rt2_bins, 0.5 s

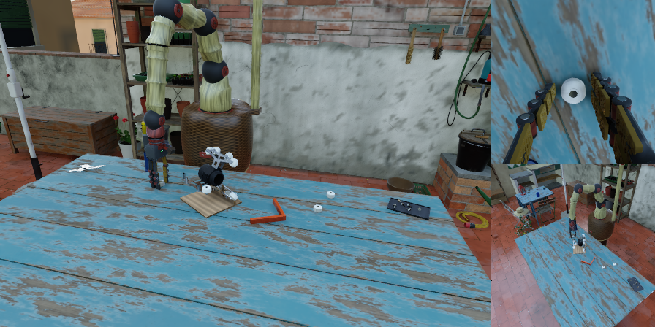R 433 -120 21, -1 0 -100, 96 -27 -1, 50. Base. Camera 1550 519 664, -89 -21 -41, -24 97 2

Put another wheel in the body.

0 129 128 128 128 129 128 201 128 128 128
